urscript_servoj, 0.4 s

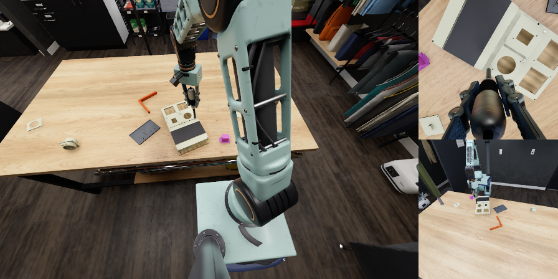R joints -22 27 -3 99 1 54 42, 494 163 926, -2 -1 -100, 40 92 -1, 31. Torso joints 308. Base. Camera -14 128 1428, 50 -5 -86, -9 -100 0
servoj([-0.3803, 0.4789, -0.0522, 1.7308, 0.0252, 0.9481, 0.7275])
rq_move(199)
set_torso([0.308])
set_base([0.000, 0.000, 0.0000])

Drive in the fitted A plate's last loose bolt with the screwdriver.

servoj([-0.4908, 0.6431, -0.0867, 1.4834, -0.0717, 1.1956, 0.8577])
rq_move(220)
set_base([0.000, 0.000, 0.0001])
